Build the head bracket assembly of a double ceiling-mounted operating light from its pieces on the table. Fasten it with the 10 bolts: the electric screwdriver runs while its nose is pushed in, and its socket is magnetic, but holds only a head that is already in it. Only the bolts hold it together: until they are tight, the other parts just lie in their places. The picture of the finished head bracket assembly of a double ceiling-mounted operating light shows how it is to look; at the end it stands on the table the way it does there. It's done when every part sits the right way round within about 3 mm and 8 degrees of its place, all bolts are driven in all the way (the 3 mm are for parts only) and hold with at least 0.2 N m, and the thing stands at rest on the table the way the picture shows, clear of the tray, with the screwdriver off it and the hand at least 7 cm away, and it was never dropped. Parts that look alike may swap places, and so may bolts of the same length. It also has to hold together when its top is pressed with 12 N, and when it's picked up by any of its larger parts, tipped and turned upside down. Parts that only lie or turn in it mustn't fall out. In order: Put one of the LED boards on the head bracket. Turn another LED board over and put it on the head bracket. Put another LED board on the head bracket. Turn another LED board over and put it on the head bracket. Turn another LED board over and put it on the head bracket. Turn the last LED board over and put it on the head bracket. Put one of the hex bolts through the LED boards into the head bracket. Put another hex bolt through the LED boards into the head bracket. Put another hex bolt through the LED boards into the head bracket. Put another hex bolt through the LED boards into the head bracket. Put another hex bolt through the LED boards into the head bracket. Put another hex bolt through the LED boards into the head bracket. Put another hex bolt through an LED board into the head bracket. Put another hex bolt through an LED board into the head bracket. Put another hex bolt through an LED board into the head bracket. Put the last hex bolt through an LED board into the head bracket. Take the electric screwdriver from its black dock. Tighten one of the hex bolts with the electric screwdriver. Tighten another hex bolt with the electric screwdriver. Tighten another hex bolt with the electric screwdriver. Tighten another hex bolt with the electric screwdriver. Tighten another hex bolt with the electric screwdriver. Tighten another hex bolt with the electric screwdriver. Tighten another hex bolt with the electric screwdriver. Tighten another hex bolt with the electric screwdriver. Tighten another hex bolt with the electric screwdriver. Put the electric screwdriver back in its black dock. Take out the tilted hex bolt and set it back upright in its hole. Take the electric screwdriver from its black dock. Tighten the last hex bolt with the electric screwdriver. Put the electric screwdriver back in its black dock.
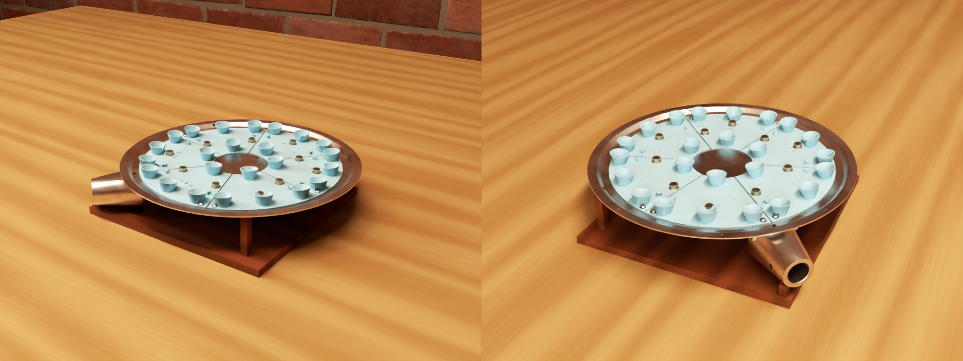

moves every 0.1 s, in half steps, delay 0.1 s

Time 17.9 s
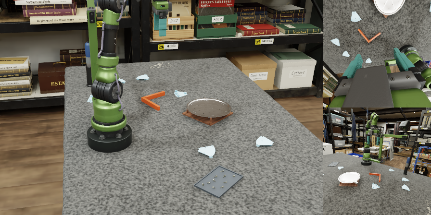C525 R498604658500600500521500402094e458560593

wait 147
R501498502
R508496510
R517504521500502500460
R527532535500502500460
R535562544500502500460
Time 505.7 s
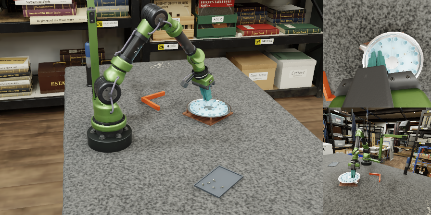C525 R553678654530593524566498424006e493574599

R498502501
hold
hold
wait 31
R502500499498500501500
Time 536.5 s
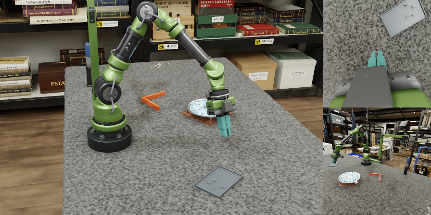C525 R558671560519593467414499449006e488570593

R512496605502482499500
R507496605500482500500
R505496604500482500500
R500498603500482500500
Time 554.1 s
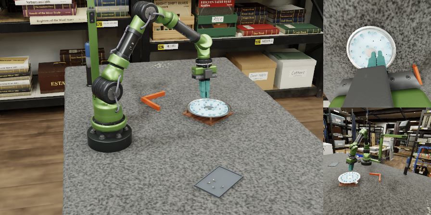C525 R547668634506598480405500469006e485573610

R527538453472528494500
R515538473483516496500
R506530487493506498500
R501516497
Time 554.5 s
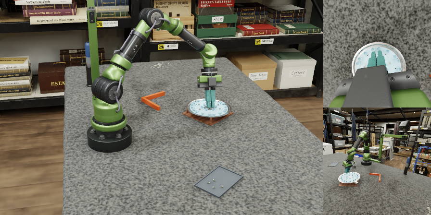C525 R552676625505593462401500486006e490580617

R500504500
hold
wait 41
R500502500
R500506500499502503500
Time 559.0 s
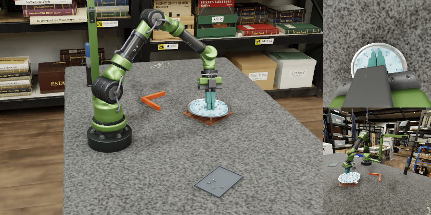C525 R552677625505592462401500486006e491581618

R498508501500506504500
R498508501500506504500
R500506500
hold
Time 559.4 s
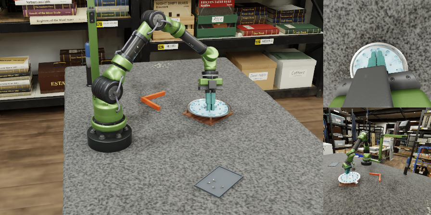C525 R552678625502592462401497489006e492583619

hold
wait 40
R500502500
R500506500
R500506500
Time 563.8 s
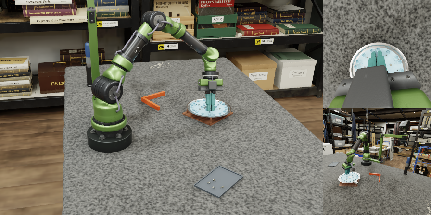C525 R552679625501592462401497489006e493583619

R500506500
R500504500
hold
R500502500
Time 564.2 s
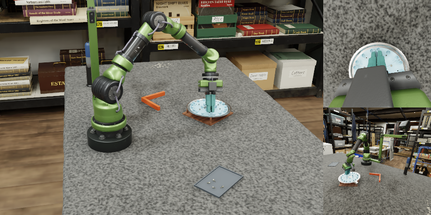C525 R552680625501592461401497490006e493583619

hold
R500502500
hold
hold
hold
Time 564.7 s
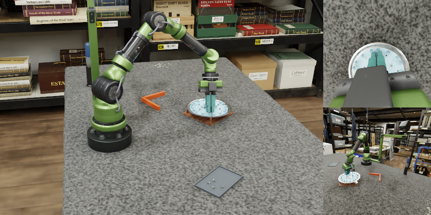C525 R552680625501592461401497490006e493584619

Re494504513
hold
hold
hold
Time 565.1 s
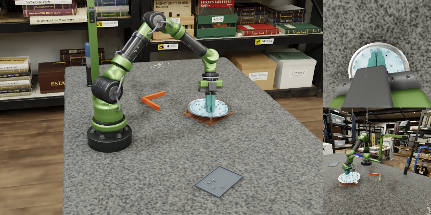C525 R552680625501592461401497489006e492584621

hold
hold
hold
hold
hold
hold
hold
hold
hold
hold
hold
hold
hold
hold
hold
hold
hold
hold
hold
hold
hold
hold
hold
hold
hold
R500500500500500500506
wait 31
R500498500
R500488500
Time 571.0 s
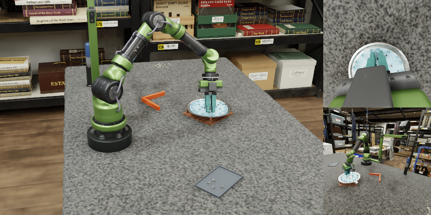C525 R552680625501592461401497489012e492584621

R501476497500502500500
R504460490500506500500
R509450475500514500500
R515452445503526501500
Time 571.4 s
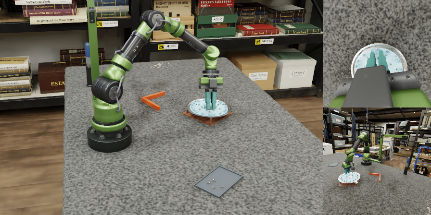C525 R552675624500592461400497491012e491582620

R518460420504538500500
R520472408506544498500
R520484404506546498500
R514492400506548498500
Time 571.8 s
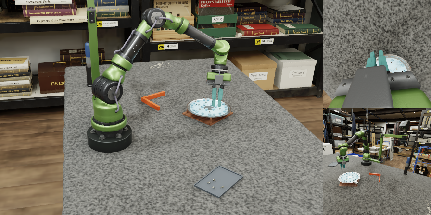C525 R556667609492593465401497517012e493579612

R511496397504548499500
R506500396504546499500
R504504397503546497500
R500506397502546495500
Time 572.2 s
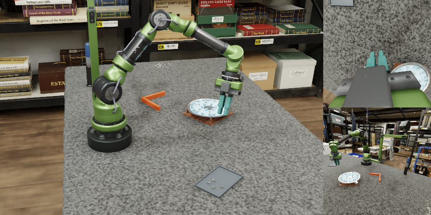C525 R558666587482595474414497550012e498579604

R496506398502546495500
R492506398504546494500
R488508399502546495500
R484510399502546495500
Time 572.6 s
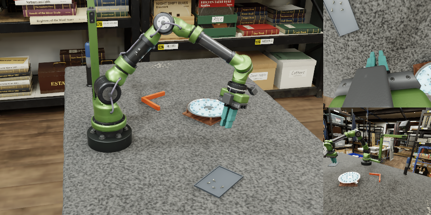C525 R558667564478596484436498577012e502580595

R480508400502546495500
R474508403500546496500
R470512402500546496500
R466514404500546494500
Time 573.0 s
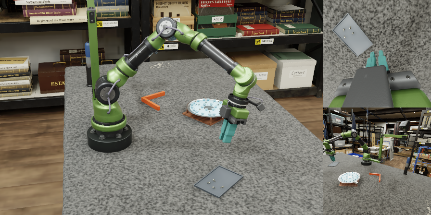C525 R553669543477597493467499594012e506583585

R463514407500544494500
R462520410500544494500
R462530414498544494500
R463542424499538496500
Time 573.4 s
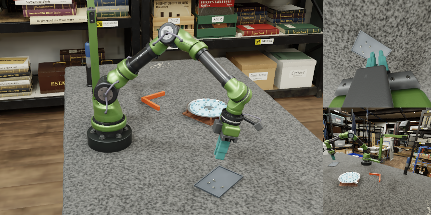C525 R545672522480598501501499600012e508585574

R469550437499530496500
R479548459499520498500
R489538483499510498500
R496522495
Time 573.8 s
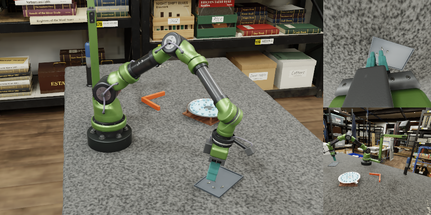C525 R539682509483598505524499597012e511592565

hold
hold
hold
hold
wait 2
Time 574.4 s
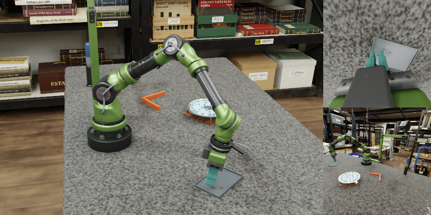C525 R538685508484599505525500597012e512593564

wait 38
R501504502500496500500
R501510504500488500500
R501514504500486500500
R500514500
R500512500
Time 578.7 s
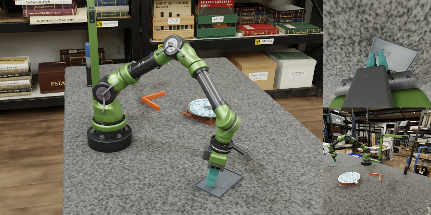C525 R538687509484599504519500598012e512593565

R499512498
R500508500
hold
R500500500
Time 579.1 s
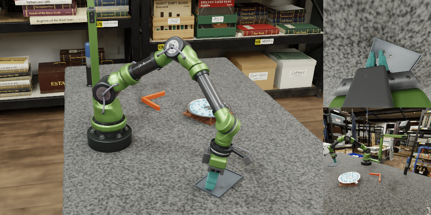C525 R538689508483599503518500598012e513594564

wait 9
R500500500500500500497
hold
hold
hold
hold
R500500500500500500497
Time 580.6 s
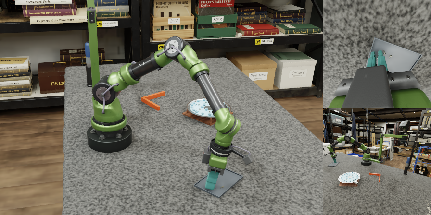C525 R538689508484599503518500598009e513594564

hold
hold
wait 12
R500490500
R503478503
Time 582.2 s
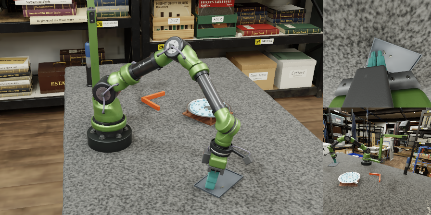C525 R538689508483599503518500598006e513594564

R510464515500492500500
R521454532500480500500
R534454553500468500500
R544462573500460500500
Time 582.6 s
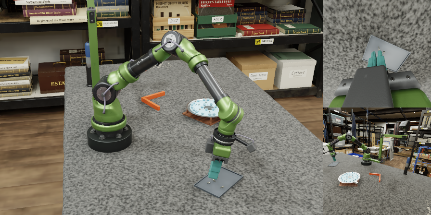C525 R542681513484599502509500600006e511590568

R547472585501454502500
R546478589501452502500
R541482593500452500500
R538484595500452500500
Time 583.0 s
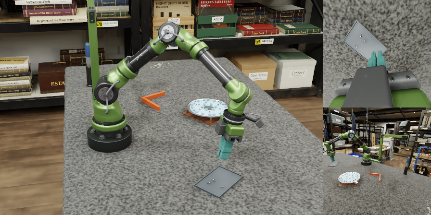C525 R552675532483599496474500597006e508585578

R535488598500452500500
R533492599500452500500
R526492599500452500500
R520492600500452500500
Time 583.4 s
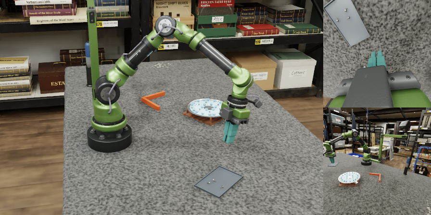C525 R559672553486598490441500581006e505581588

R515494602502454499500
R511496603503454501500
R509496604500454500500
R506494603500454500500
